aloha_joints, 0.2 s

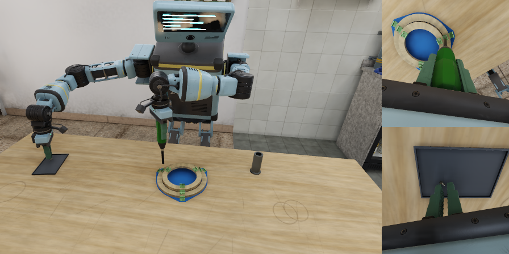R joints 97 74 -82 77 -95 73 -113, 493 -586 32, 6 -3 -100, 90 44 4, 9. L joints 124 2 -87 77 95 -95 22, 507 -51 203, -1 0 -100, -80 -60 1, 33. Torso joints 384. Base. Camera 1271 146 656, -88 -9 -47, -12 99 2
[2.161, 0.042, -1.519, 1.345, 1.656, -1.650, 0.382, 0.30, 1.700, 1.298, -1.439, 1.346, -1.659, 1.272, -1.965, 0.08, 0.384, 0.000, 0.000, 0.000]

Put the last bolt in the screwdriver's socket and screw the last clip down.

[2.163, 0.042, -1.518, 1.346, 1.657, -1.652, 0.382, 0.00, 1.689, 1.308, -1.431, 1.366, -1.681, 1.255, -2.262, 0.09, 0.384, 0.000, 0.000, 0.000]
